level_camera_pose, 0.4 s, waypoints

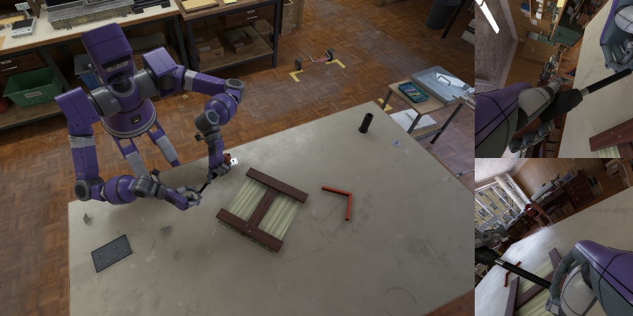R -196 953 562, 79 38 49, 48 14 -87, 0, tips 18 40 106, 20 52 108, 6 45 64, -10 42 58. L -73 854 575, 57 76 -32, 20 24 95, 0, tips 66 -96 78, 21 -30 74, 5 -26 66, -11 -25 61. Base. Camera 1119, -4 79 61, 100 5 0
R451738390579538549548514413000t500500500i500500500m500500500r500500500 L482713394557576468520524595000t500500500i500500500m500500500r500500500 B500500500

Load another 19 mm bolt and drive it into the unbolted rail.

R451738390570535562558523422000t501503498i500498499m500500501 L481713392554570454533533588000t499500501i500500496m500497495r500497495
